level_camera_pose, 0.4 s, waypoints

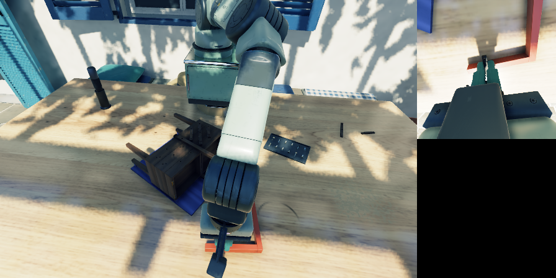R 38 468 179, 0 100 0, 100 0 -6, 8. Camera 502, 1 66 75, 100 -1 0
R509617295500600500600500494008

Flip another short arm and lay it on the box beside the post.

R507604300500600500592500539006
